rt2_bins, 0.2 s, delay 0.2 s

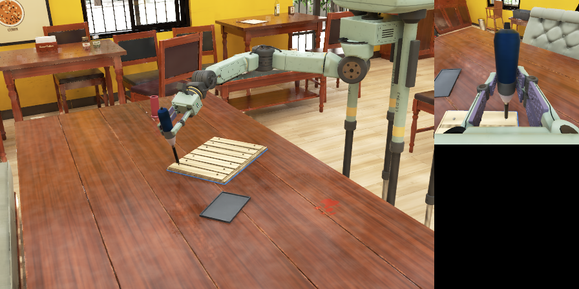R 999 34 167, 74 50 -44, 57 -82 1, 37. Base. Camera 1398 1373 690, -36 -85 -39, -91 41 -5

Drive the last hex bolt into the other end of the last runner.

0 128 128 127 128 128 128 213 128 128 128
